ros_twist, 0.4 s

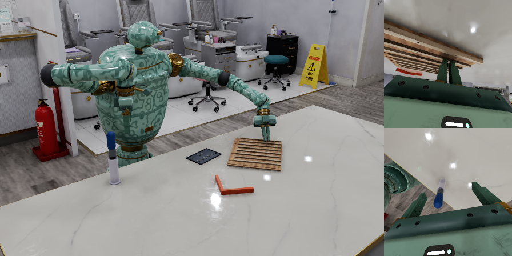R 465 -361 281, 0 0 -100, 76 -65 0, 110. L 636 375 32, 49 -44 -75, 70 71 3, 6. Base. Camera 1573 -1184 816, -63 68 -38, 73 68 0

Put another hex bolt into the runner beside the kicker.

right_twist: {linear: {x: 0.000, y: 0.000, z: 0.000}, angular: {x: 0.00, y: 0.00, z: 0.00}}
right_gripper: {position: 0.110}
left_twist: {linear: {x: -0.001, y: -0.001, z: -0.006}, angular: {x: -0.01, y: -0.02, z: 0.00}}
left_gripper: {position: 0.021}
cmd_vel: {linear: {x: 0.000, y: 0.000}, angular: {z: 0.000}}
